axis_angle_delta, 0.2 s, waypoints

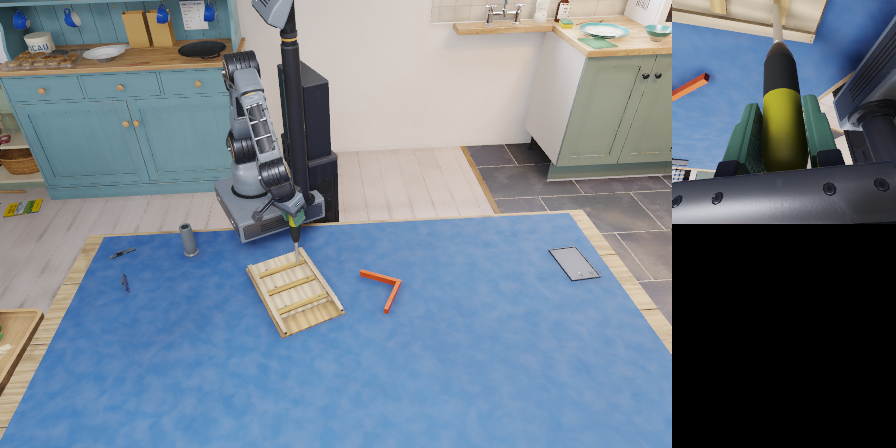R 47 361 208, -27 -11 -96, 36 -93 1, 32. Base. Camera 454 1475 1085, -35 -71 -61, -89 46 -3

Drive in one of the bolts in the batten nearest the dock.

position: -0.1 0.0 -0.5; rotation: 0.86 0.37 -0.35 0.2; gripper: 0.0
